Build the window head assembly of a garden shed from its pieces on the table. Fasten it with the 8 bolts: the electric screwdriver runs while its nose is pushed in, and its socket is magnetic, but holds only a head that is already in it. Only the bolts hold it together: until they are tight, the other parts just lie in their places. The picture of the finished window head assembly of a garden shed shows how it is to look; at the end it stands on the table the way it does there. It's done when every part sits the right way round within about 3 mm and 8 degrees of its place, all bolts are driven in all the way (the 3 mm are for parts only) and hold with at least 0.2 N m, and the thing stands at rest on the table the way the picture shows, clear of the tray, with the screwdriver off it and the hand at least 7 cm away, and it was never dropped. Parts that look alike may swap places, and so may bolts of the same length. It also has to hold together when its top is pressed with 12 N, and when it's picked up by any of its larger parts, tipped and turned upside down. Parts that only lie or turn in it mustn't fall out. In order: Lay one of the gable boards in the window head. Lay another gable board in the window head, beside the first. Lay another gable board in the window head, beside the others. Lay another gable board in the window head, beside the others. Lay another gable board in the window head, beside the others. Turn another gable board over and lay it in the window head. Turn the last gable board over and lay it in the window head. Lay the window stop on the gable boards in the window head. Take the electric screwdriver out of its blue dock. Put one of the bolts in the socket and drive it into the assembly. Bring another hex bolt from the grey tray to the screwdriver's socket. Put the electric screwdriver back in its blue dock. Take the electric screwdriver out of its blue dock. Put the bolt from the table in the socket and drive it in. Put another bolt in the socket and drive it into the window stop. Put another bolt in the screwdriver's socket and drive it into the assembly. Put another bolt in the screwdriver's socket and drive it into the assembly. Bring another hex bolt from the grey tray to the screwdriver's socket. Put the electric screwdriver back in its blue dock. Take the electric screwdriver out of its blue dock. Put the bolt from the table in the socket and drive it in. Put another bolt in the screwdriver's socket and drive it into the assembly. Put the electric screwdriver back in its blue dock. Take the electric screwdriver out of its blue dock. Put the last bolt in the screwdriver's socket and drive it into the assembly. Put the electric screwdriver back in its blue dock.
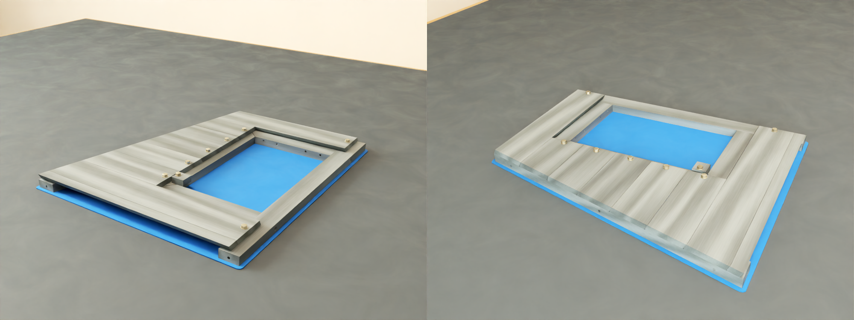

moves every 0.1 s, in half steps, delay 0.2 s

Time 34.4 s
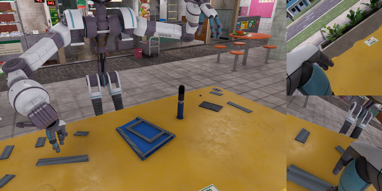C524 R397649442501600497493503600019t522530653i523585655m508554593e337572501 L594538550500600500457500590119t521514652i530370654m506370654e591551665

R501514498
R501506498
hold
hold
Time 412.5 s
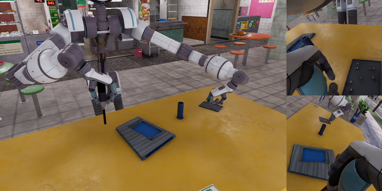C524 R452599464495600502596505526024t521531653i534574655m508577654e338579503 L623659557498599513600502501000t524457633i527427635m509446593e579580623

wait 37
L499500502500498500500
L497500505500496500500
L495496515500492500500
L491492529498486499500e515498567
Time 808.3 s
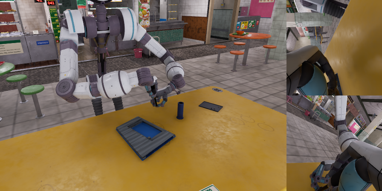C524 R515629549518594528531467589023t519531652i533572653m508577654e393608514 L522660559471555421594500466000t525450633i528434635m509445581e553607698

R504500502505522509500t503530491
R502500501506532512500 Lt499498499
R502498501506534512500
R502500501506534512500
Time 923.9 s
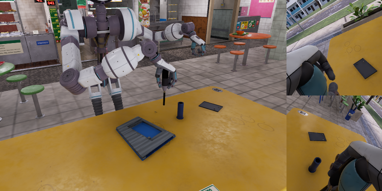C524 R527605517493600503599507514024t521531652i534573655m509578655e399590503 L607595637501599489435509575000t524456633i527427635m509446593e524571751

R414496439501496503500 L458530467494536504500
R415494442501496503500 L459528465494536504500
R415494442502496501500 L459528465494536504500
R417492441500496500500 L459530465494536504500
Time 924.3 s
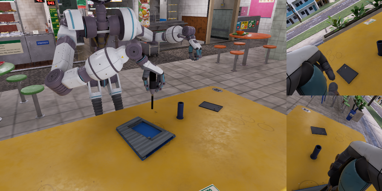C524 R506603503493600502598507517024t521531652i534573655m509578655e381589501 L597602629494599486461511591000t524456633i527427635m509446593e526573750

R416492443499496502500 L459530465492538503500
R416492443499496502500 L461528466492538503500
R416494443502496501500 L463526467492536503500
R415492440502496501500t503530490e429480500 L463526467493536501500e526508482
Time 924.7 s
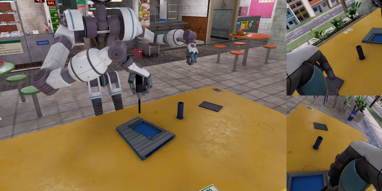C524 R488602490493600501598506520024t521531652i534573655m509578655e364587501 L587608621488598483488515598000t524456633i527427635m509446593e529577746

R413494437499496502500 L460526468494536499500
R414492439499496502500 L458526467494536499500
R416490445500496500500i496484493 L461524466491536500500
R426490450 L461524466492536498500
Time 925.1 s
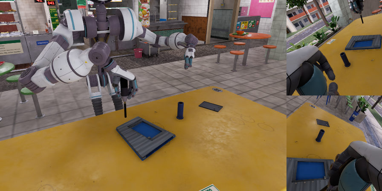C524 R469601477493600501597506523024t521531652i534573655m509578655e349583501 L578614614483597482515520597000t524456633i527427635m509446593e535579742

R437492455501498503500t503530491 L461526466492536498500
R453494464501498503500 L461528466492536498500e538500471
R467496476500498500500 L463528467493536497500
R480500486 L463526467493536497500
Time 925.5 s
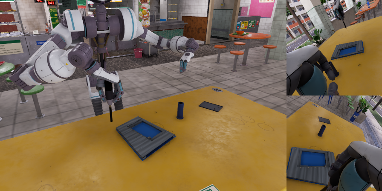C524 R456600468493600502597506525024t521531652i533573654m508577655e340580503 L571618607480596481538525589000t524456633i527427635m509446593e542581735

R488496492 L465524466493534497500
R496496498499500502500 L466526469494534495500
L464524470494536495500
L464522470494536495500e548484459
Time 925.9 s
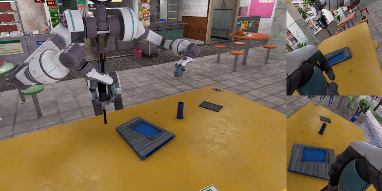C524 R452600465493600502596506526024t521531652i533573654m508577655e339580503 L563624600478596482561528574000t524456633i527427635m509446593e551580728

L464520468494536495500
L462520469494536495500
L464522470494536493500
L465522470494534493500
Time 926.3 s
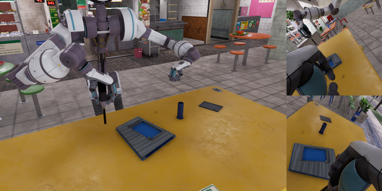C524 R452600465493600501596507526024t521531652i533573654m508577655e339580503 L555629593478596483580528553000t524456633i527427635m509446593e562577718

L465520470493534492500
L466518473494534493500
L470516475495534491500
L470516475495534491500
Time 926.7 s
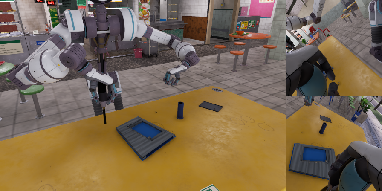C524 R452600465493600501596507526024t521531652i533573654m508577655e339580503 L546635586479597485593524526000t524456633i527427635m509446593e571574705

Rt502530491 L465518475496536494500
L465520475497536492500
L470520475496536489500
L470518475498534490500
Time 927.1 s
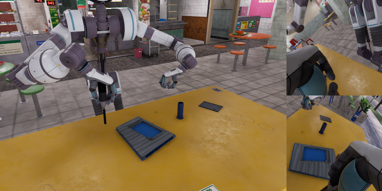C524 R452600465493600501596507526024t521531652i533573654m508577655e339580503 L540638581481597487598520502000t524456633i527427635m509446593e574582692

L470518475500534491500
L470518475498536490500
L469518477498536490500
L471516477500536491500
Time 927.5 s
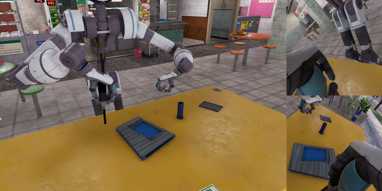C524 R452600465493600501596507526024t521531652i533573654m508577655e339580503 L534643576485598490596512476000t524456633i527427635m509446593e573592678

L473516478501536489500
L474516481501534489500e502510435
L473516483502534490500e515488434
L474516481502536490500e522478431
